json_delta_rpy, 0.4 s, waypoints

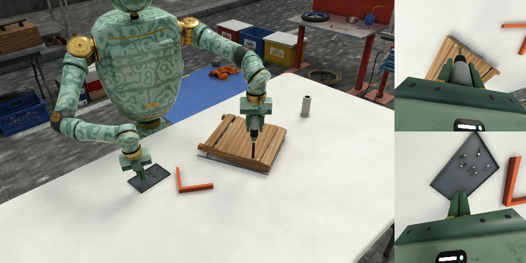R 502 -161 42, -1 12 -99, 20 97 12, 2. L 614 264 202, 0 0 -100, -50 -87 0, 36. Base. Camera 1468 -292 893, -77 30 -57, 40 92 -6

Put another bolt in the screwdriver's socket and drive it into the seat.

{"right": {"position": {"x": 5.7, "y": 64.3, "z": 35.7}, "rotation": {"roll": 20.4, "pitch": 11.3, "yaw": -20.0}, "grip": 0.00}, "left": {"position": {"x": -0.4, "y": 0.4, "z": -5.6}, "rotation": {"roll": 0.0, "pitch": -0.1, "yaw": 0.0}, "grip": 0.24}}
